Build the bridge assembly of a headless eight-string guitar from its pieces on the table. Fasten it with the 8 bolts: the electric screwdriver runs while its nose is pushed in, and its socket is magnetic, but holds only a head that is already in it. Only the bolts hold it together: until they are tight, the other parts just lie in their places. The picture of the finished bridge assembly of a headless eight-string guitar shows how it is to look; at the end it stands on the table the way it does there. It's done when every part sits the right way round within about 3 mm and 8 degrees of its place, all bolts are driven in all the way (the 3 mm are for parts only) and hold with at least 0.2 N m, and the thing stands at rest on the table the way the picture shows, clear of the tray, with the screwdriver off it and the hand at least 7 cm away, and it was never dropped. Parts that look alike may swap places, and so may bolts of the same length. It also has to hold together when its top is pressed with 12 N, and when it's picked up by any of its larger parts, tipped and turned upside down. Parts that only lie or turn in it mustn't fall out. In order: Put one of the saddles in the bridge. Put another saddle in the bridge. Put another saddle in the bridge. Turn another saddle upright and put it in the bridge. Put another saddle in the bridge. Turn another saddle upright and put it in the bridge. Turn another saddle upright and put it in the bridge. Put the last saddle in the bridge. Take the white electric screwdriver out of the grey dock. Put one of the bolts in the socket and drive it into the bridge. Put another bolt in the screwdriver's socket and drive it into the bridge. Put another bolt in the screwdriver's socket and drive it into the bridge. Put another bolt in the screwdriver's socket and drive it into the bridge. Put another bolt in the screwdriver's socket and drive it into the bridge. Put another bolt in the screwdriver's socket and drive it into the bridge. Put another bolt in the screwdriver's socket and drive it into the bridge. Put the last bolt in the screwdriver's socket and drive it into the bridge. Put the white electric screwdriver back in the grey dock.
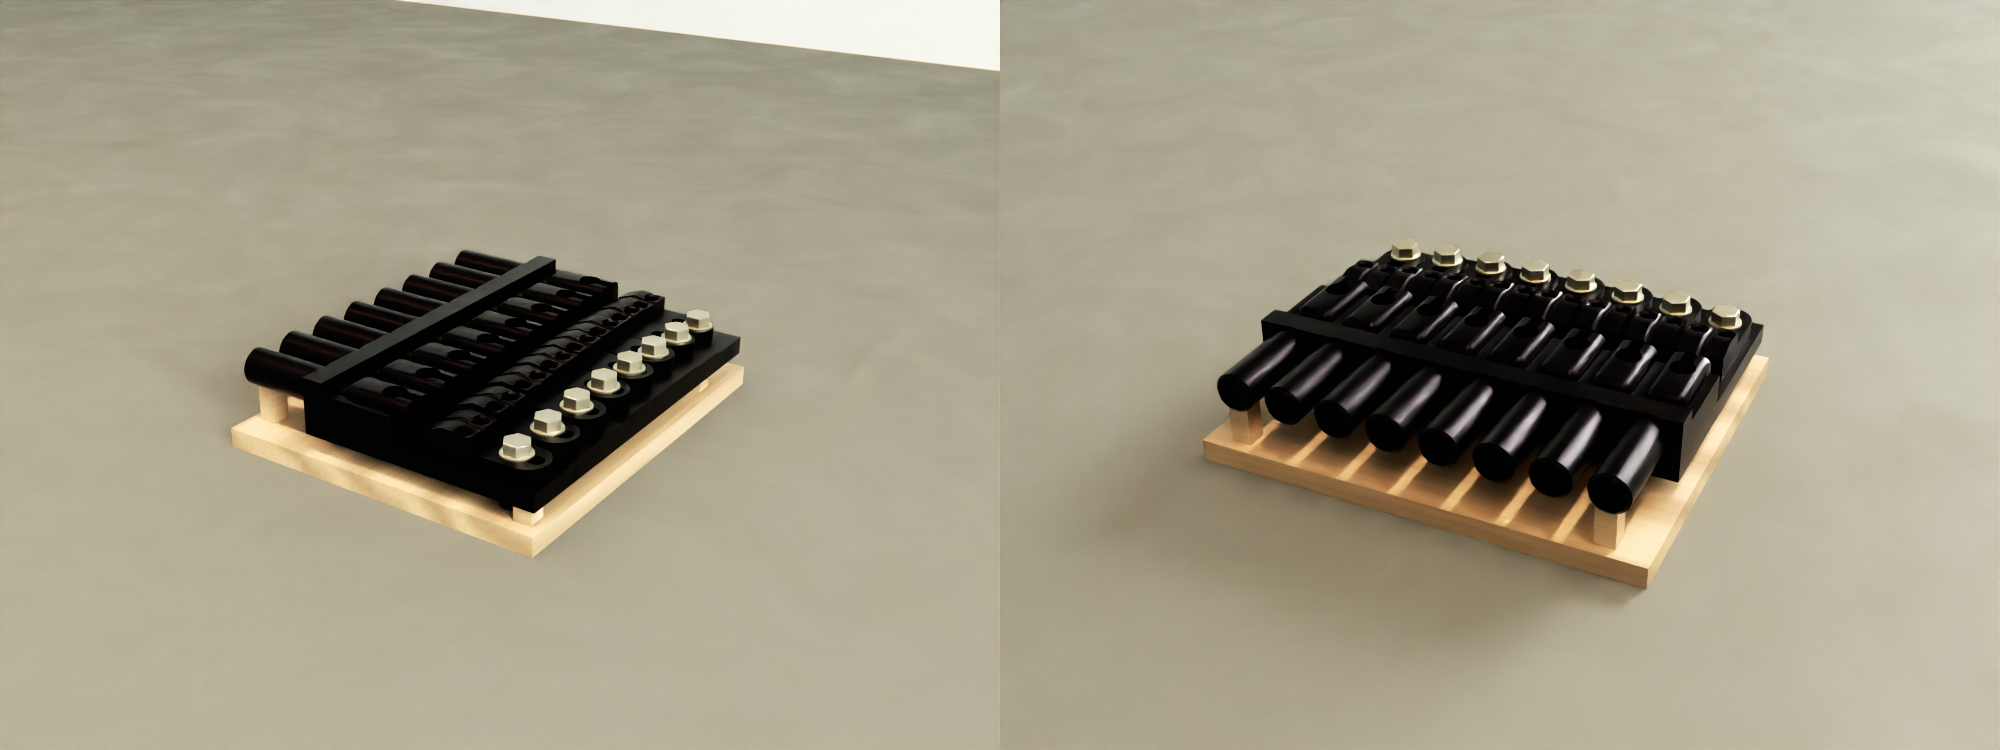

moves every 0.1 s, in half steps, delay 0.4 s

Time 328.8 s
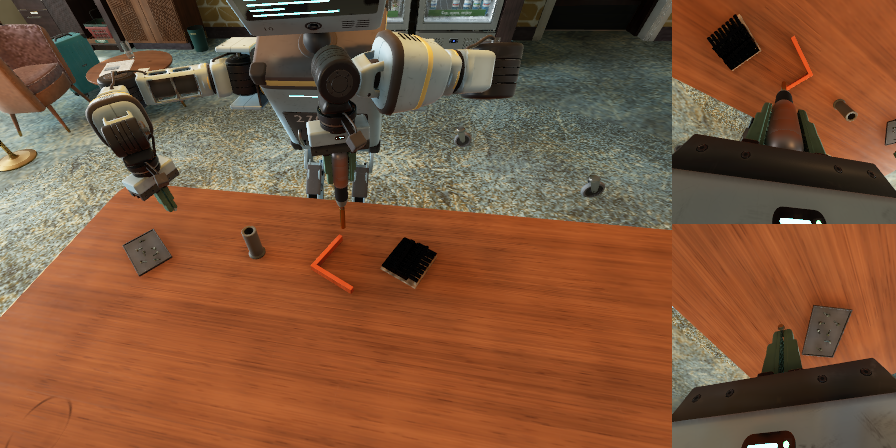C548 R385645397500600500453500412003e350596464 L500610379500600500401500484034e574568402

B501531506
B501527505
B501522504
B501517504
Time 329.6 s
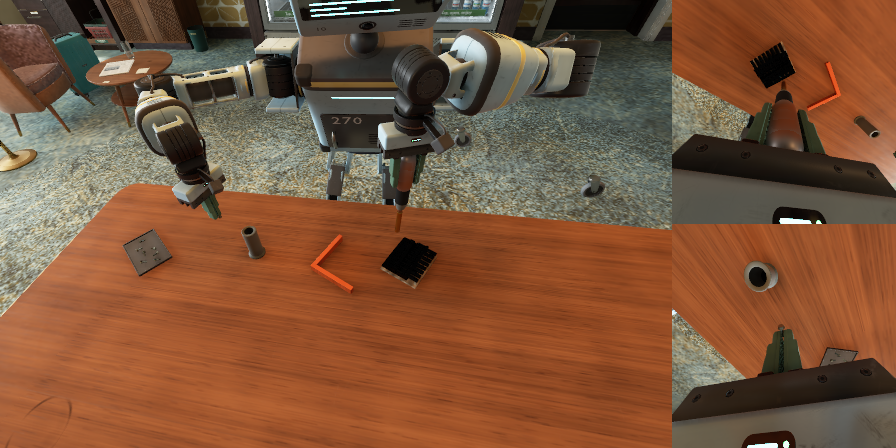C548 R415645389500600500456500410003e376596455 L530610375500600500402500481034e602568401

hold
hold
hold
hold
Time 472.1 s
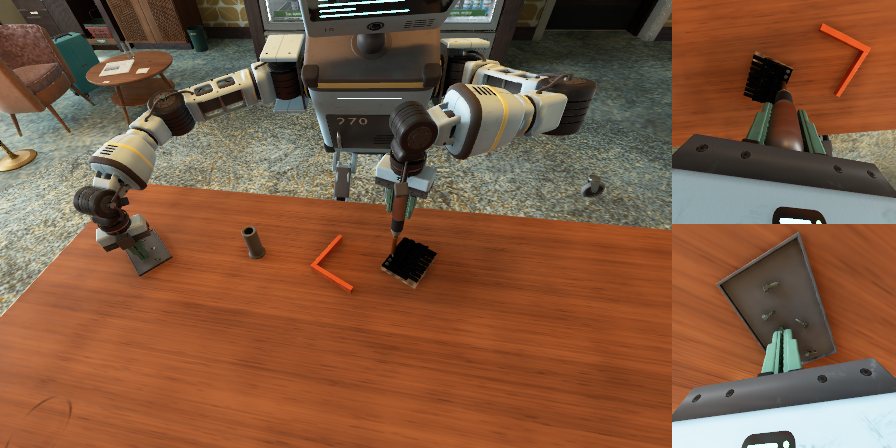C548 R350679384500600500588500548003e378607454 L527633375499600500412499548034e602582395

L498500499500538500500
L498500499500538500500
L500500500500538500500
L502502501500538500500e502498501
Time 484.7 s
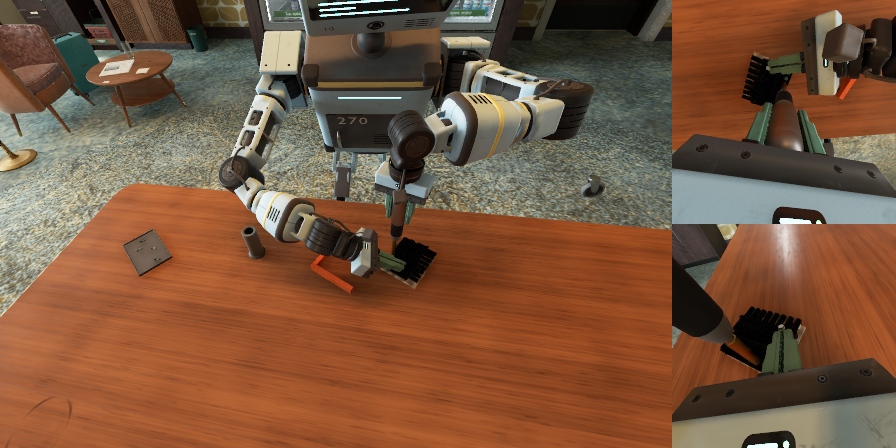C548 R532670363586550493492500400003e427639418 L527637375499600500412499548034e602584395

hold
hold
hold
hold
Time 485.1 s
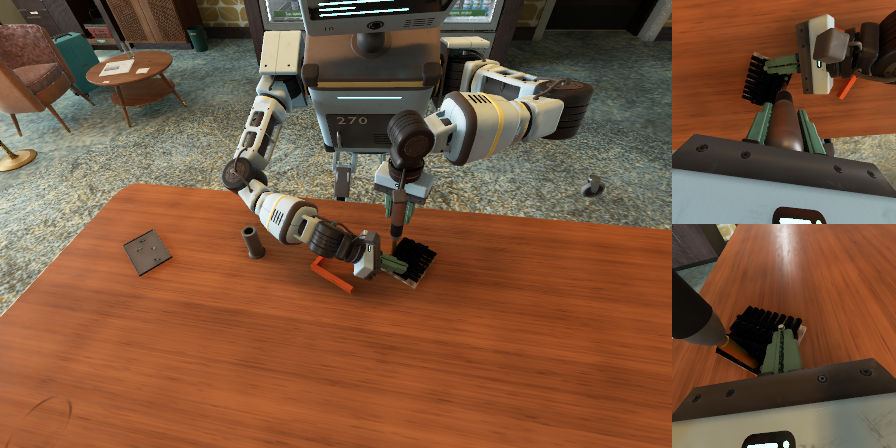C548 R533671363587549493492500400003e428639418 L527637375499600500412500548034e602584395

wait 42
L500502500
L500492500
L500468500
L500440500
R498500499 L505408494
R498492499500502500500 L510400485
R501480498497512488500 L520424468e499462511
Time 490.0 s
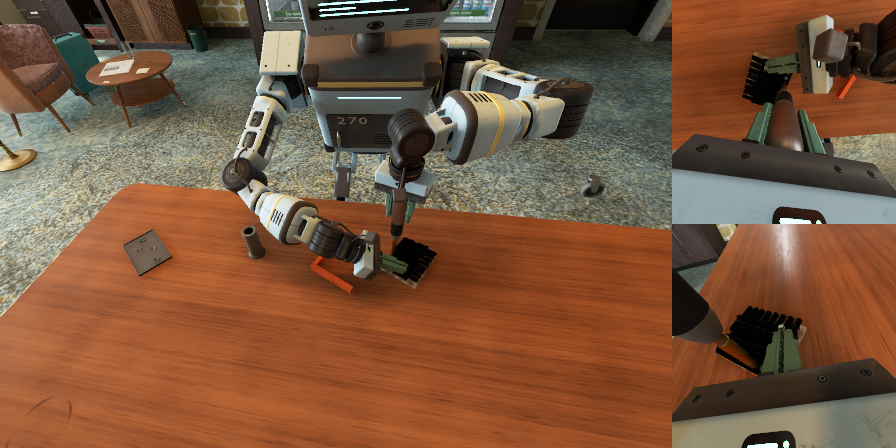C548 R533671363587549493492500400003e428640418 L527636375499600500412500548034e602583395

R503472499493522474500 L528460456
R504470500492528467500 L528490456
R503472499492528465500 L520506468
R502478501496522471500 L511512481
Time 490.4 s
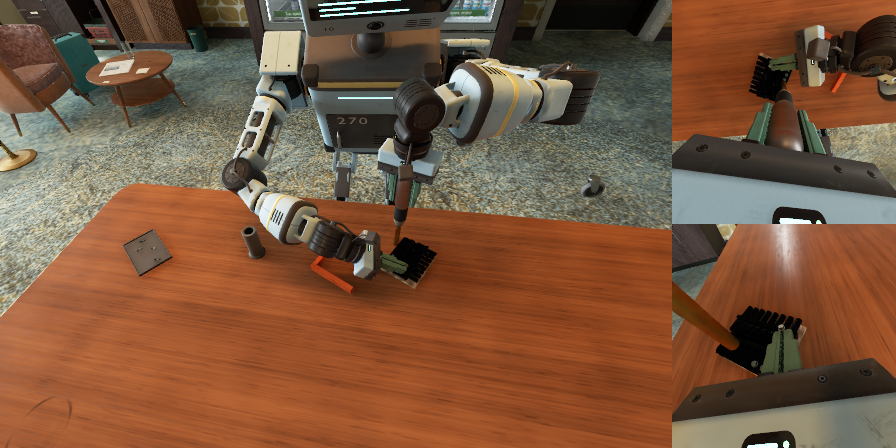C548 R533670362587548492491500400003e426640419 L529618373499600500412499548034e602575397

R501484503498514481500 L505512494
R502490501498506490500 L503508499
L500502500
hold
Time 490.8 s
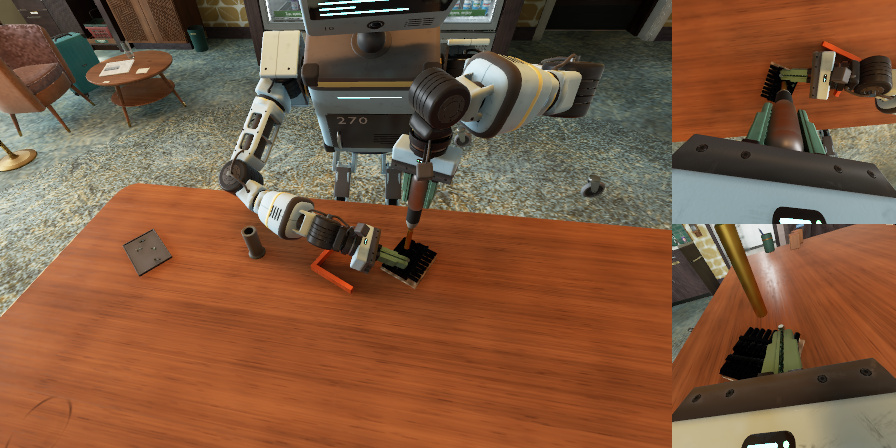C548 R533664362592527472471499404003e422647426 L534616364499600500412499548034e603576397

hold
hold
hold
hold
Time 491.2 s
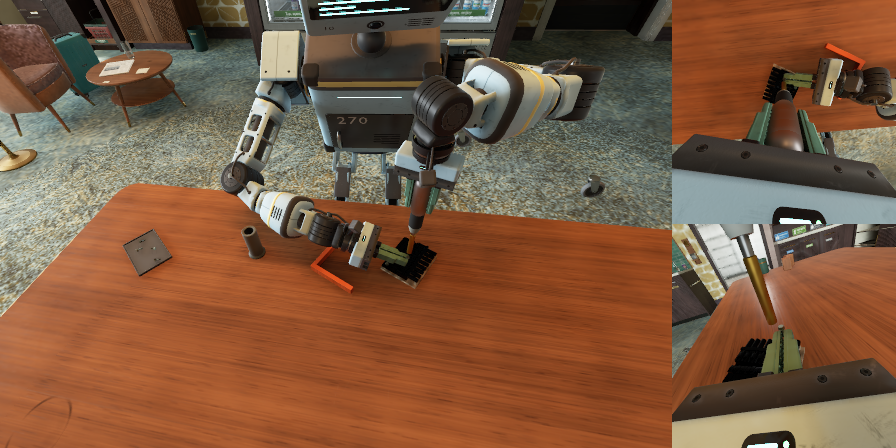C548 R533662362593521468467500405003e422649427 L534618364499600500412499548034e603576397

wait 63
L499500497
L496502494
L497502492
L497502492
R499498502 L500502496
L499502497
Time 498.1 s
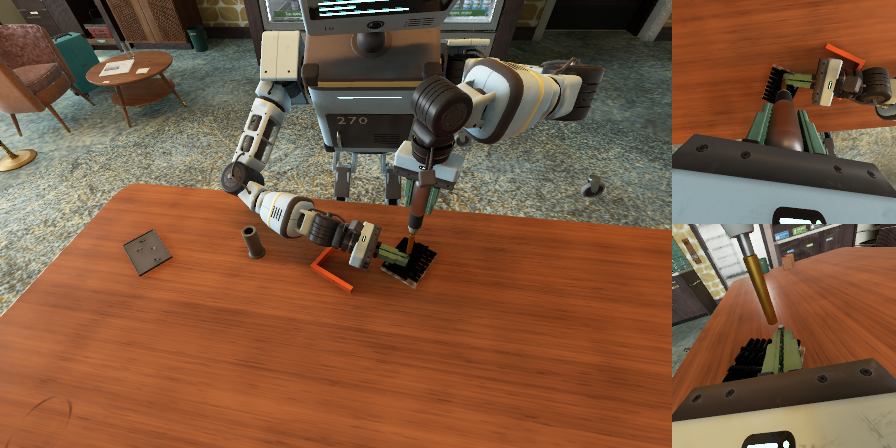C548 R533663362593521468467500405003e422649427 L534618364499600500412499548034e603577397

R500500500 L500502500
L500504500
hold
L500502500500498500500
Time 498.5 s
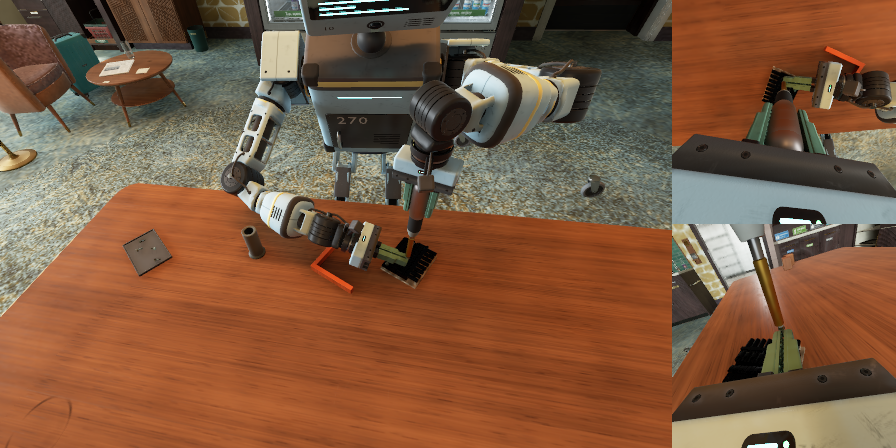C548 R533662363593521468467501405003e422649427 L534619362499600500412499548034e602577397

L499502502498486499500
L499502502498472499500
L500500500500464500500
L500500500500462500500
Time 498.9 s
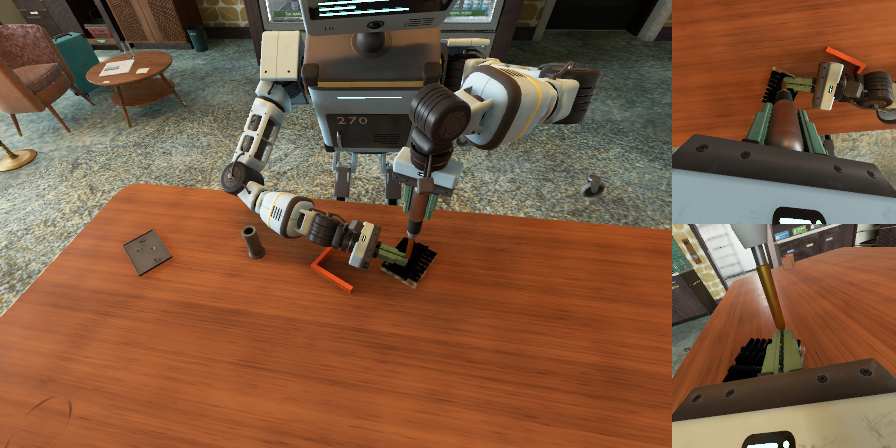C548 R533663363593521468467501405003e422649427 L534620362499600500412499548034e602578397

L500500500500462500500
L500500500500464500500
L500500500500464500500
L500500500500462500500
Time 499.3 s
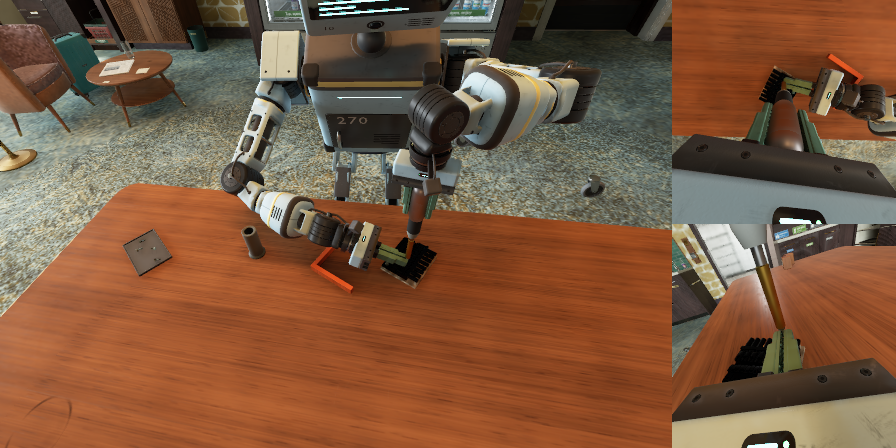C548 R533663363592521468467501405003e422649427 L534620362499600500404499529034e602577397

L500498500500462500500
L498498499500462500500e498488504
L498498499500464500500
L500498500498464499500
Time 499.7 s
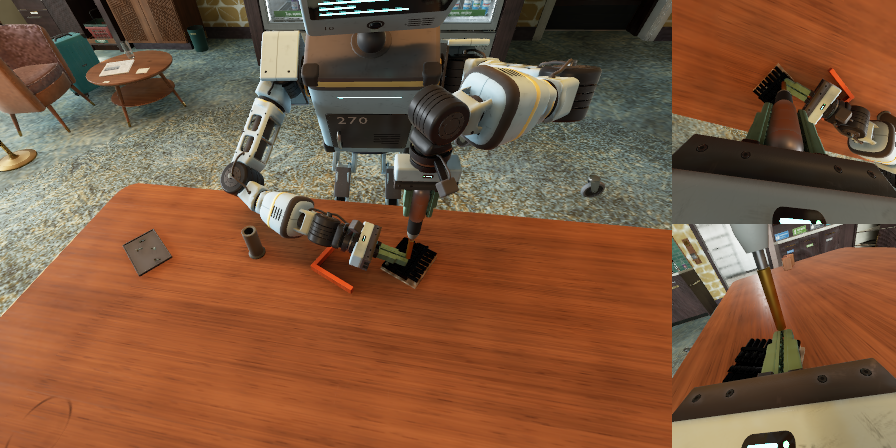C548 R533662363593521468468500405003e422649427 L534620362499600500400499502034e602576397

L500498500498464499500
L500498500498462499500
L500498500500462500500
L500498500498464499500
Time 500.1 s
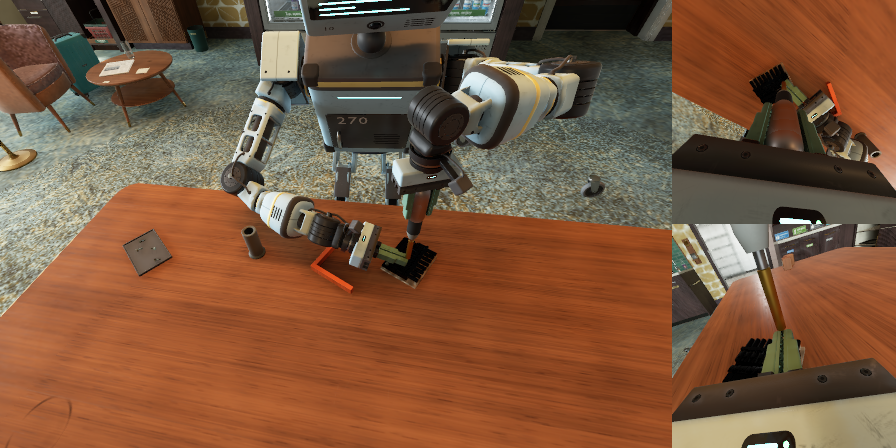C548 R533662363593521468467501405002e422649427 L534620362500600500403500474034e602575397

L500498500498478499500
L500496500498492499500
hold
hold
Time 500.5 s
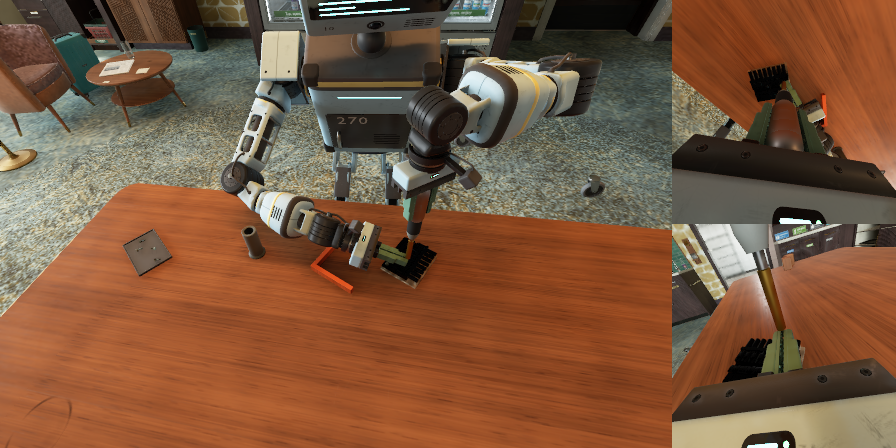C548 R533663363593521468468500405003e422649427 L534620362500600500415500448034e602574398

hold
hold
hold
hold
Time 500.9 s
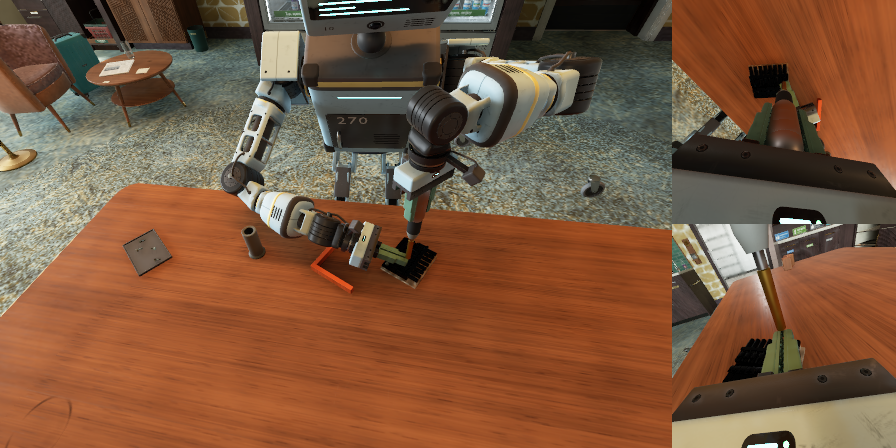C548 R533662362593520468467500405003e422649427 L534620362500600500418500442034e601574398

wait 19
L500494500
hold
hold
hold
hold
hold
hold
hold
hold
hold
hold
hold
hold
hold
hold
hold
hold
R500502500499500502514
R500502500499500502508
R500500500500500500500
L500498500
R497500501
R489498504
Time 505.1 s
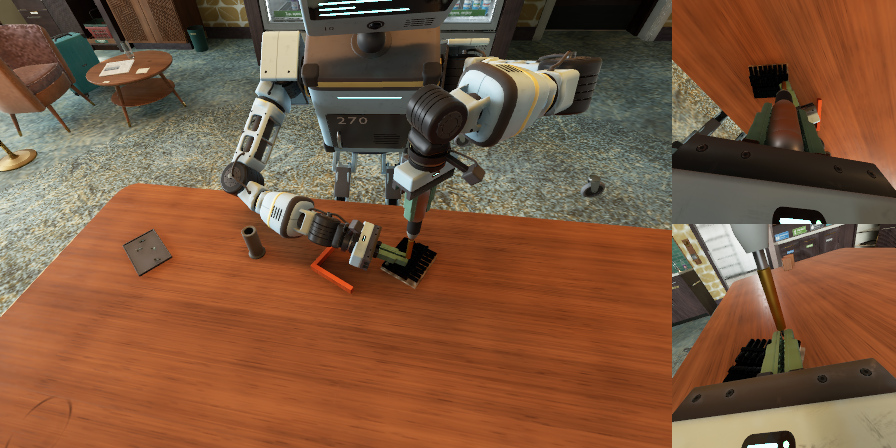C548 R534663363592521468467500405017e422649427 L534620362500600499418500442034e601573398

R476494508 L500498500502500501500
R453488515
R430482520501500503504 L499498502
R410478521503500508500e422462529 L497500512
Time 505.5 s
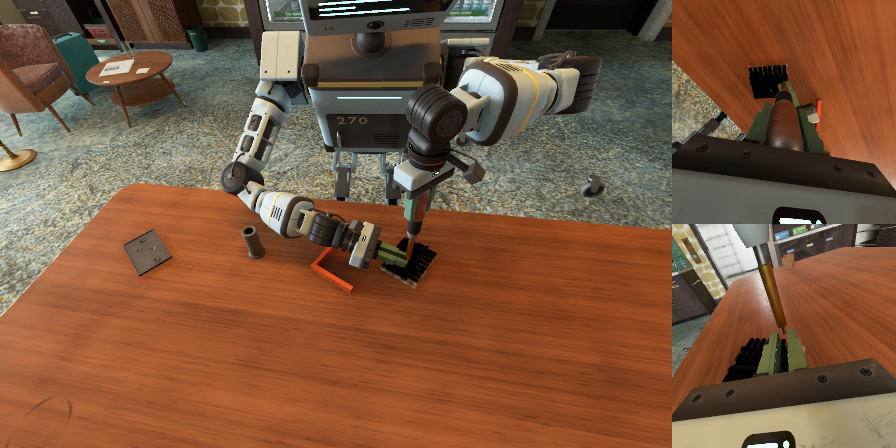C548 R533663363593521468468500405011e421649428 L534620362501600499418500442034e601573398

R399474520503500512497 L494500522
R397476519505498518500 L490504539
R398476517507498521500 L486510557
R396474517507498526500 L486522562
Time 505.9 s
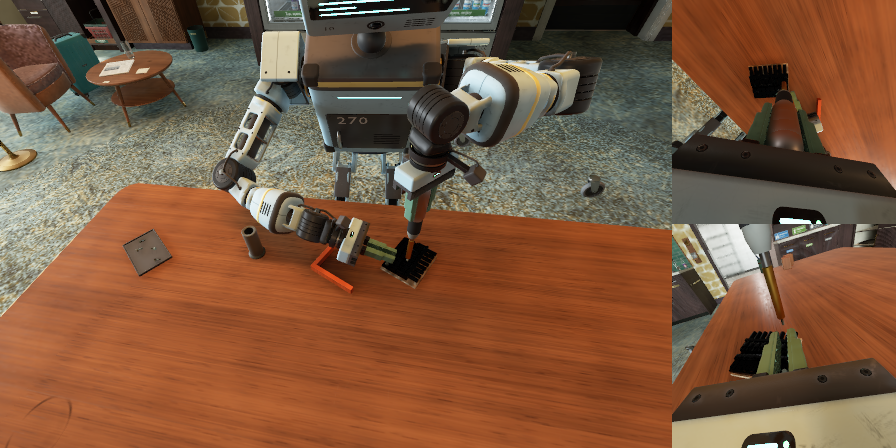C548 R521660366592523468467500406015e408644433 L534620362500600500418500442034e602574398

R396476518507498526500 L488532552e508502502
R394474517507498526500 L493534532
R394474517507498526500 L497530514
R395474516507500526500 L500522504
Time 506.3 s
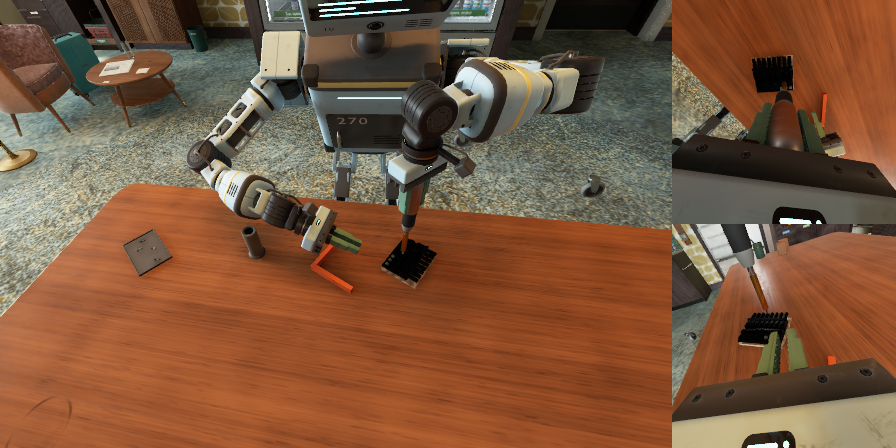C548 R499655370588536470468500405012e393632440 L531622372500600499418500442034e603574398

R395472516509498527500e466446537 L500516500
R392474517509498527500 L498510499
R391476518509498527500 L500508500
R391482518507498526500 L500504500
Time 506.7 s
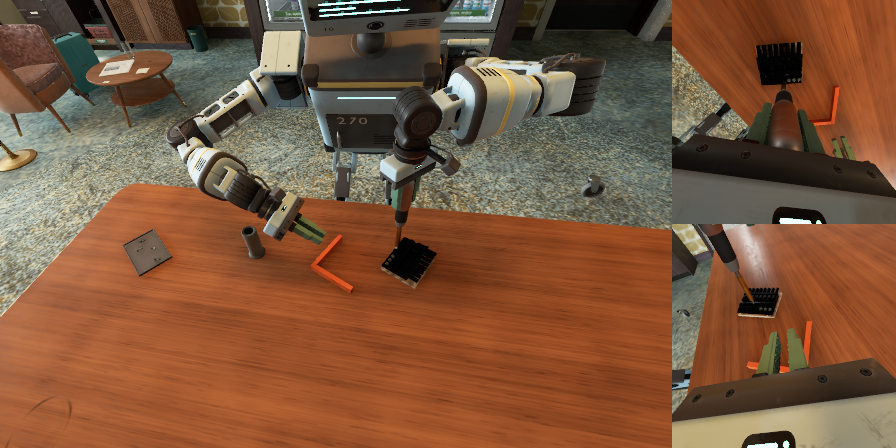C548 R476649373580554472468498405012e383621449 L530629378500600500418500442034e604575398

R390486516507498526500
R388494517509498527500
R388502517508498529500
R388510517509498527500
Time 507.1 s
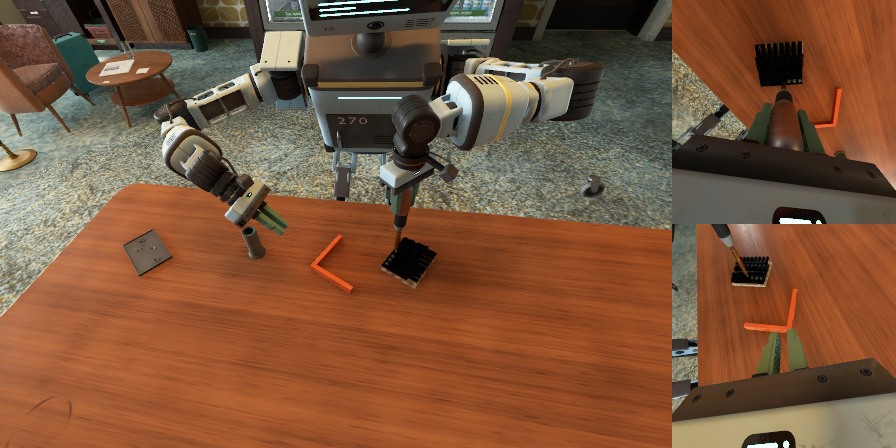C548 R453644377568570477469498405012e377612458 L530632378500600500418500442034e604577397

R388514515509498527500
R388520515509498527500e495484515
R388528515509498527500
R390534516507498526500
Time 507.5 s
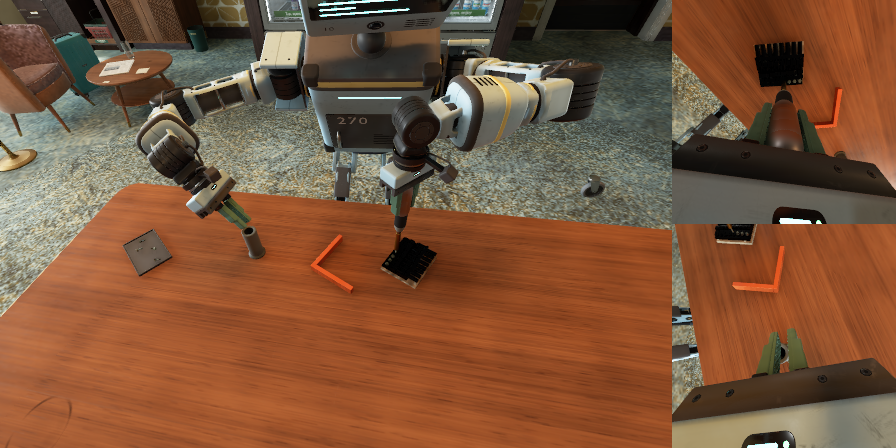C548 R429643380553583482471497404012e375608463 L530632378500600500418500442034e604577397

R392536517509498527500
R391536518509498527500
R391534518509498527500
R389534517509498527500
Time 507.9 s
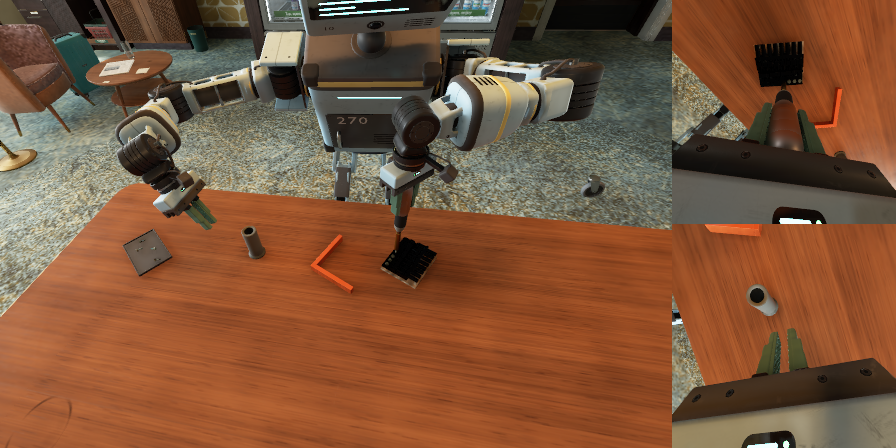C548 R406648384537592488473498404012e374606467 L530632378500600500418500442034e604576397

R393534515507498526500
R396540514507498523500
R400544514506500521500
R414552512504500515500
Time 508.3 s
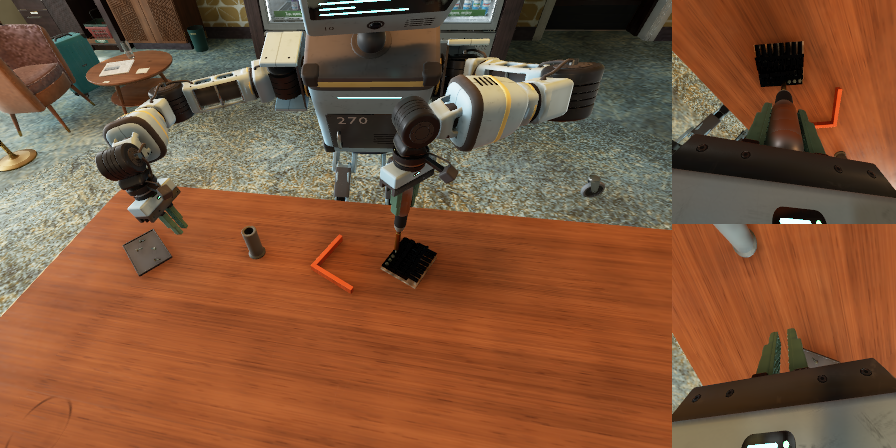C548 R382656387519598495475499403012e374606467 L530632378500600500418500442034e604576397

R433558510502500510500
R457556506
R479548501e503506490
R494534499
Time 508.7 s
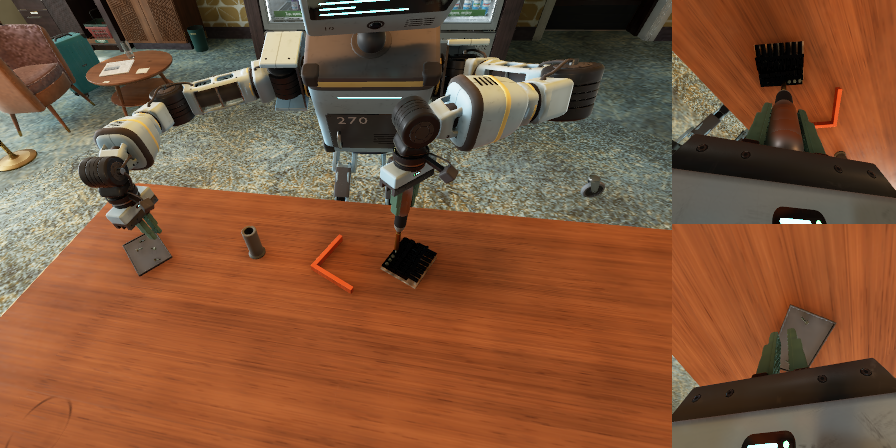C548 R360664390503600500475500403012e374608466 L530632378500600500418500442034e604576397

R498522499 L500498500499500502500
R500516500
R500514500
R500510500
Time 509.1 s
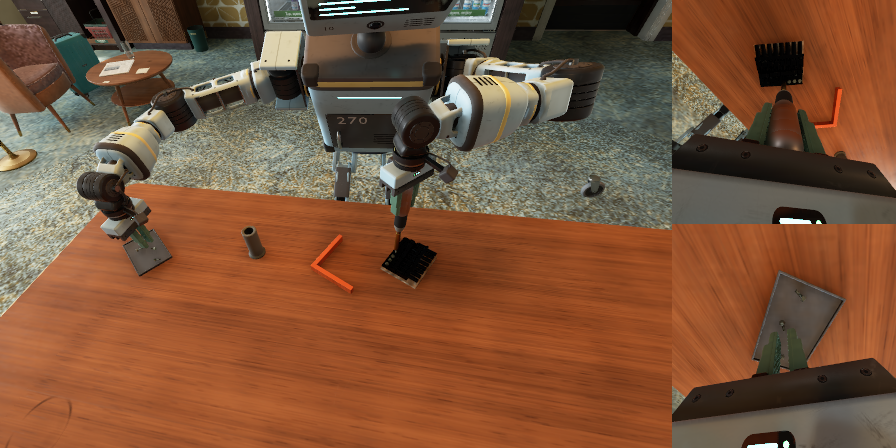C548 R352675391500600500475500403012e375610464 L530632378500600500418500442034e604576397

R500506500
hold
hold
hold
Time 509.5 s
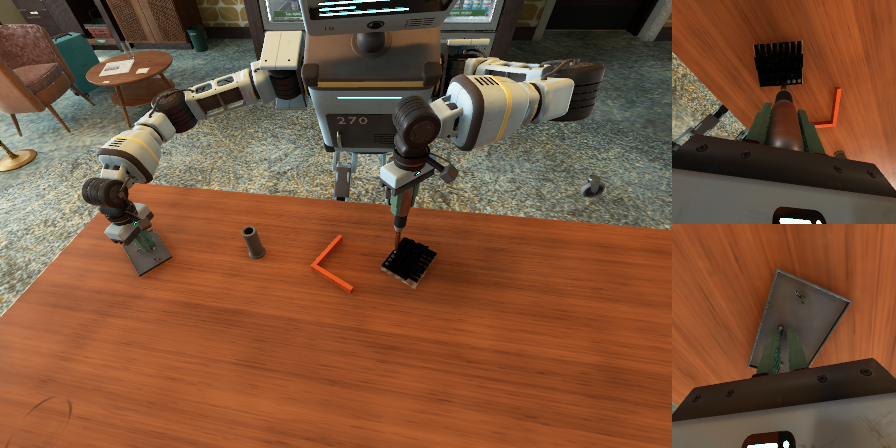C548 R352679391500600500475500403012e375611464 L530632378499600499418499442034e604577398

hold
hold
hold
hold
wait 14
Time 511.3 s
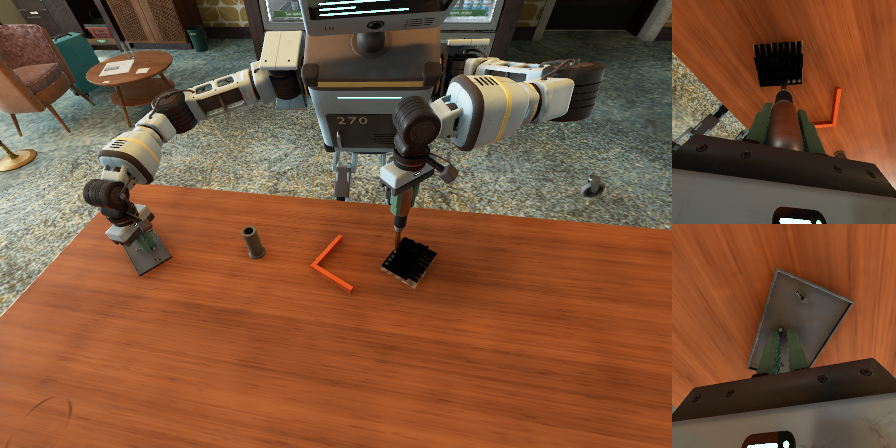C548 R352679391500600500475500403012e375611464 L529632378499600500418499442034e604577398

hold
hold
hold
hold
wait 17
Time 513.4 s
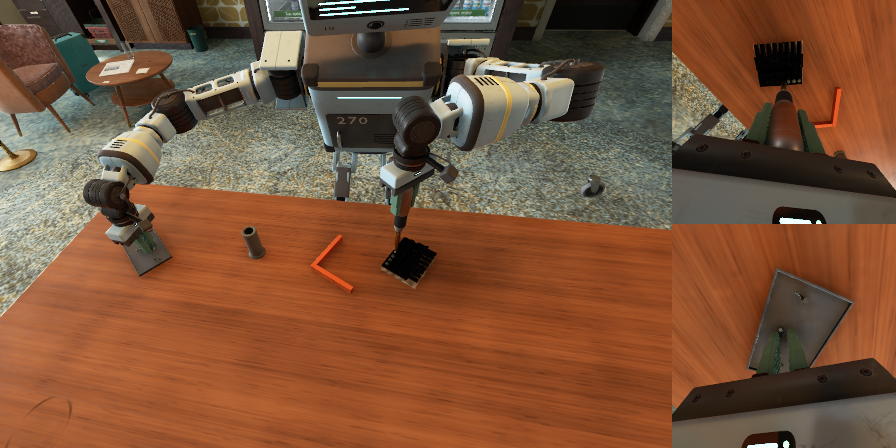C548 R352679391500600500475500403012e375611464 L530632378499600500418499442034e604577398

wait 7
R500500500500500500488
L501500503
hold
L502502501
L500502500
L500502500
L500500500500506500500
L502500501500518500500
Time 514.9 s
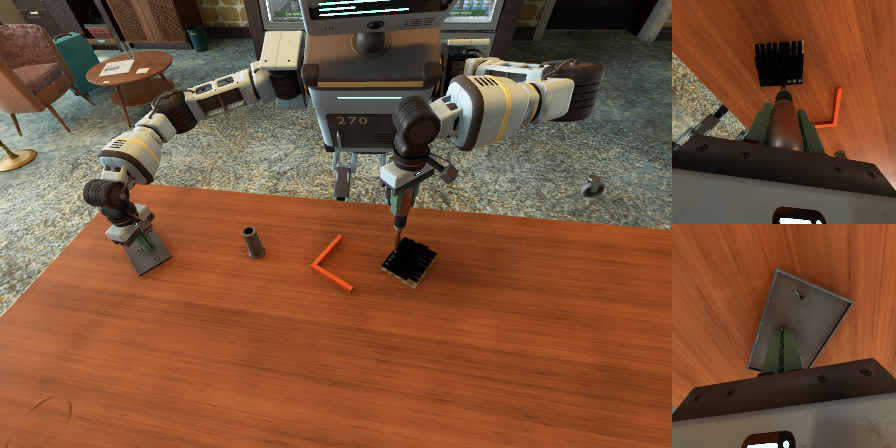C548 R352679391500600500475500403003e375611464 L530632378499600499418499442034e605577398

L502498501500530500500
L499498502500536500500
L498498499500538500500
L498500499500538500500
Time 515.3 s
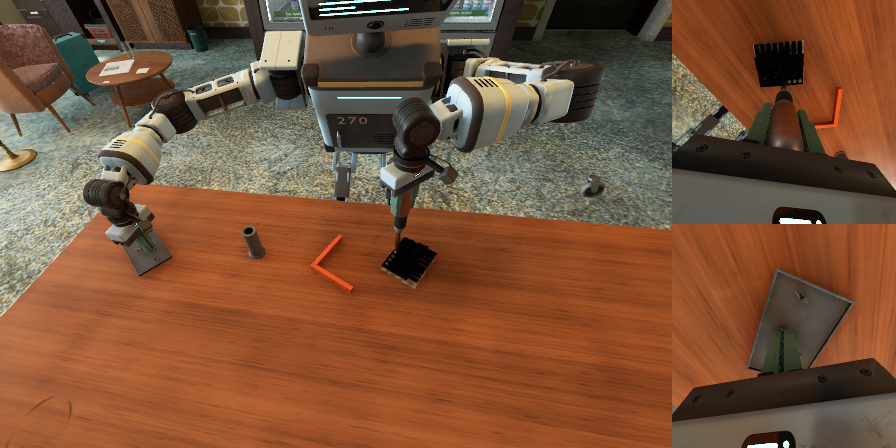C548 R352679391500600500475500403003e375611464 L530633378499600500416499445034e605577397

L499500497500538500500
L500498500500536500500
L502498501500536500500
L502500501500536500500
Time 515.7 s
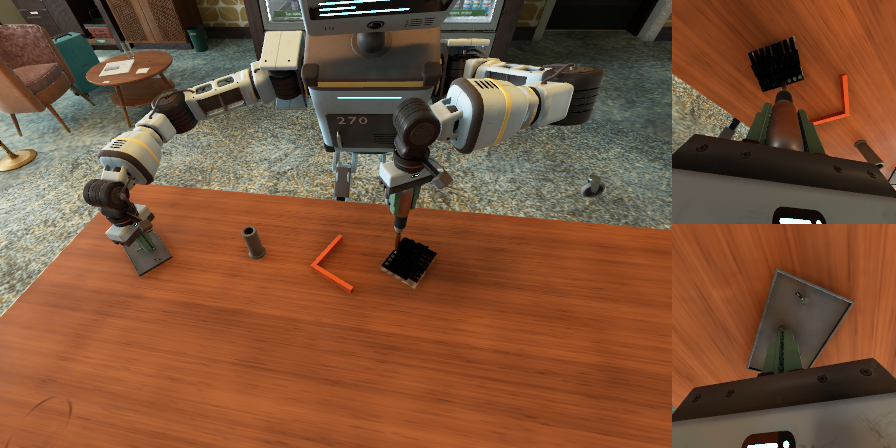C548 R352679391500600500475500403003e375611464 L530633378499600500405499470034e605579397

L500500500500532500500
L500498500500520500500
hold
hold
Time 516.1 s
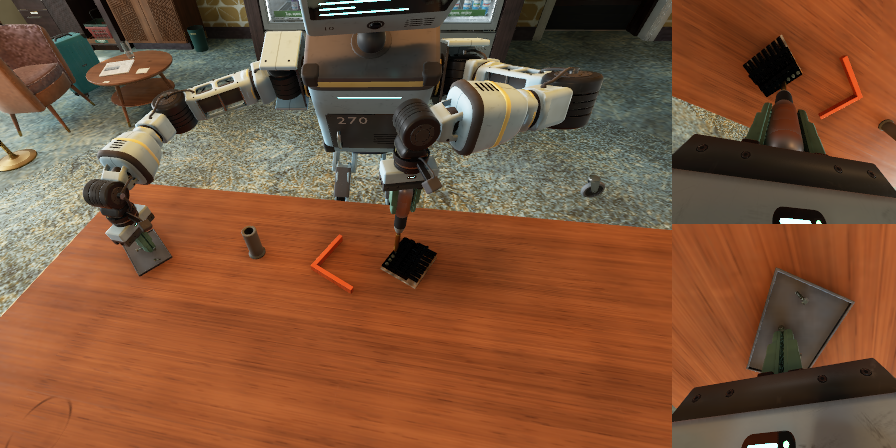C548 R352679391500600500475500403003e375611464 L530633378499600500400499497034e605581397

hold
hold
hold
hold
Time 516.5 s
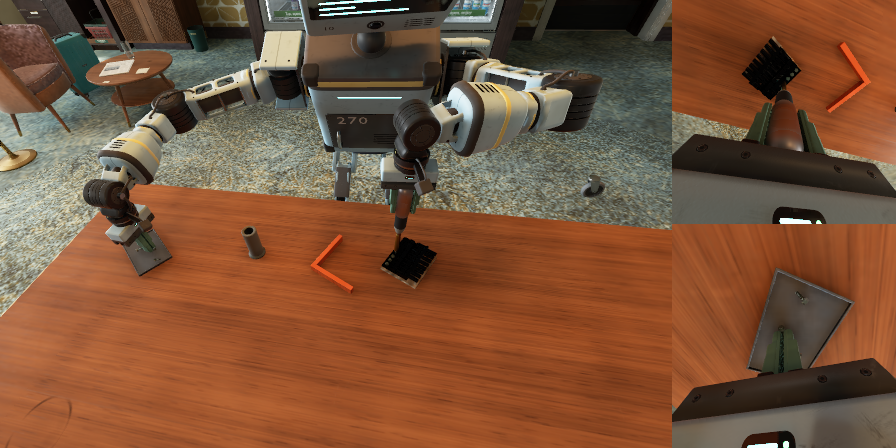C548 R352679391500600500475500403003e375611464 L530634378499600500400499509034e605581396

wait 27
R500492500 L499502502
R502480501 L499504502
R509460500 L500506500
R521442497501500498500 L500508500
R546432493498500495500 L500508500e500498500
R572432488498500490500 L500510500
R592442485496500485500 L500512500
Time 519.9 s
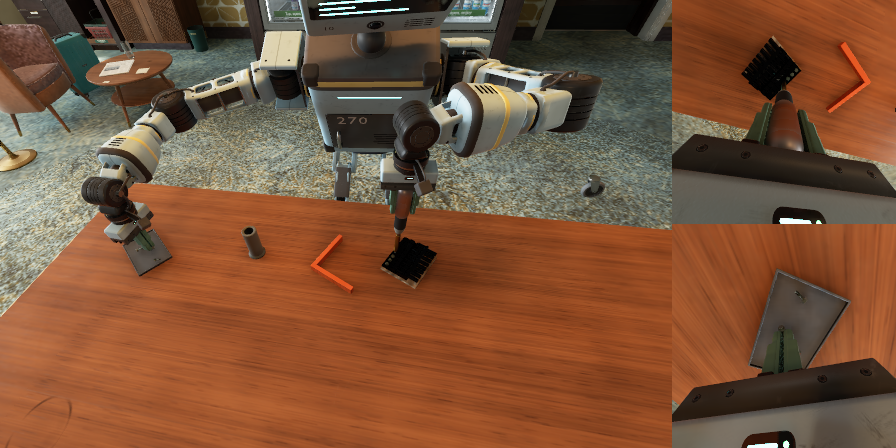C548 R352675391500600500475500403003e375610465 L530635378499600500400499509034e605582396

R600454482495500482500 L500512500
R604462482494502479500
R608466479493502477500
R610468480493500477500 L500510500
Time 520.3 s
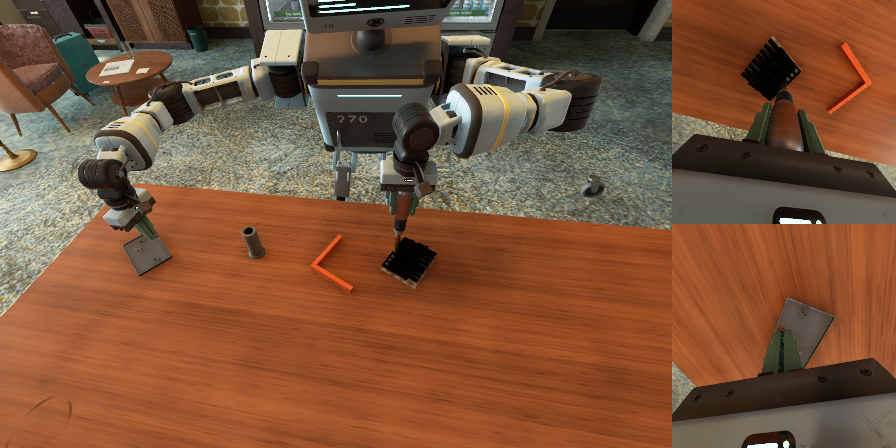C548 R367661389507600498475500403003e374606467 L530636378499600500400499509034e605581396

R608468479493500477500
R611468478493502477500
R610468480493502477500
R609470482493500477500
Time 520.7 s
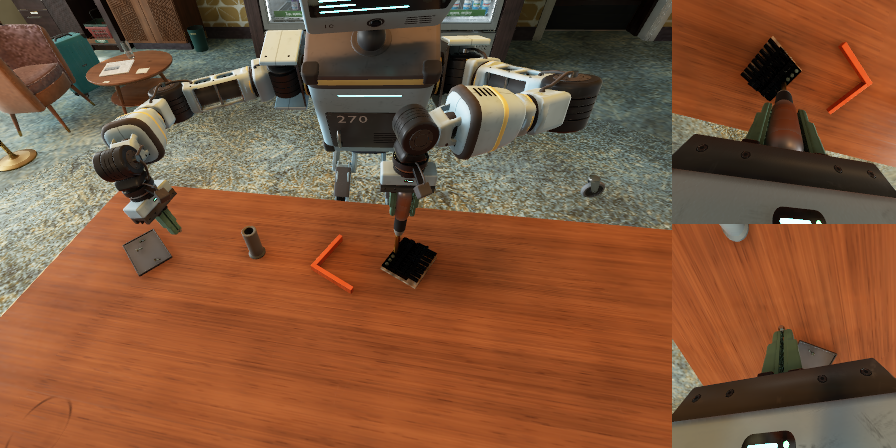C548 R389653385522597493474499403003e374606466 L530636378499600500400499509034e605582396

R612476481493500477500e506502478 L500510500
R612484481493502479500
R612488481493502479500
R611496483493500477500
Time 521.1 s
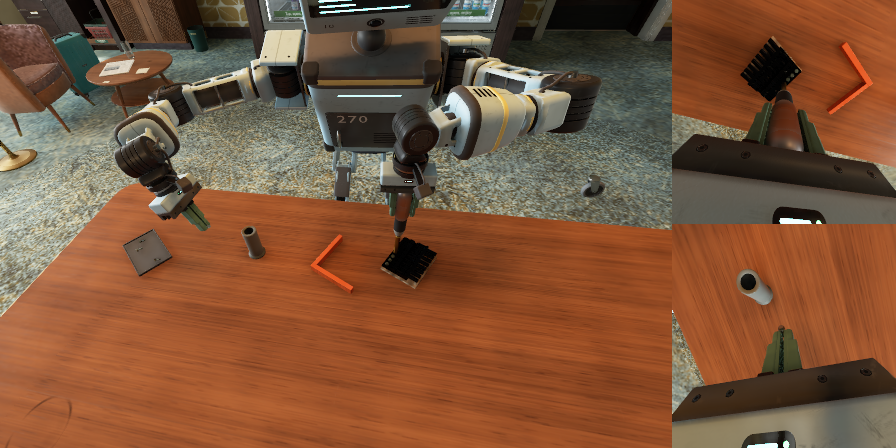C548 R413646381537592489473499404003e375607462 L530636378499600500400499509034e605582396

R609504482493500477500 L500510500
R609512482493502477500
R610518484493502479500e518522467
R607522485494502479500 L500510500
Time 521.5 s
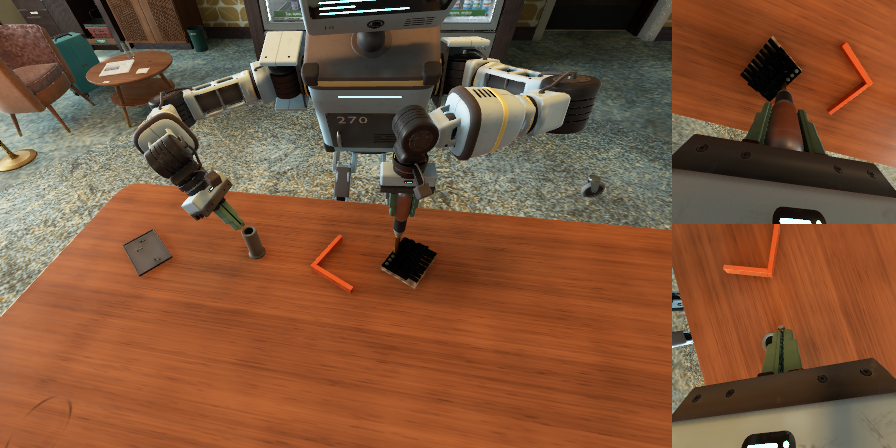C548 R437644378551584484472499404003e378609456 L530636378499600500400499509034e605582396

R608524483493500477500
R607528485493500477500
R605530484493502479500 L500510500
R604528483493502479500e536540462
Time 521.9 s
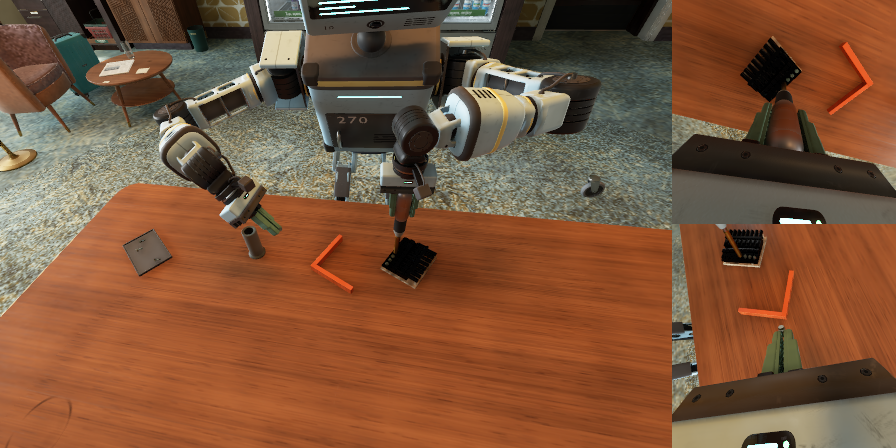C548 R461647375564574480471499404003e382614449 L530637378499600500400499509034e605582396

R604528486494502479500
R603530485494502481500 L500510500
R604532483494500484500
R604534483497500488500
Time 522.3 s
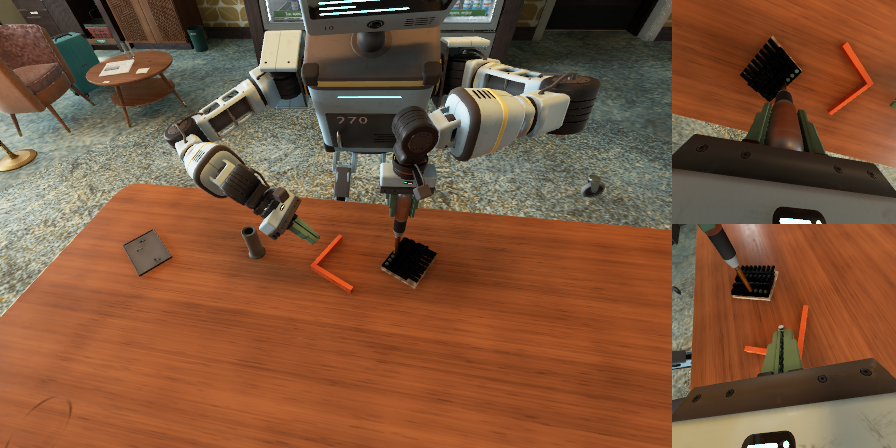C548 R484653372575562477471500404003e389624440 L530637378499600500400500509034e605583396

R604534482497502492500e567532453 L500510500
R602534478 Le502498501
R594532475498500499500 L502510501
R578530476
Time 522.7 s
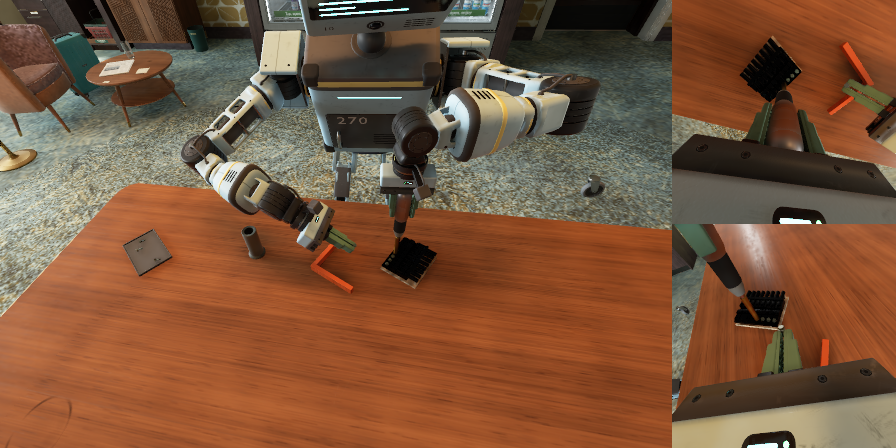C548 R506659369582551475471501404003e402633431 L529637378500600500400500509034e605583396

R559532480
R536528484
R520524490
R509518495
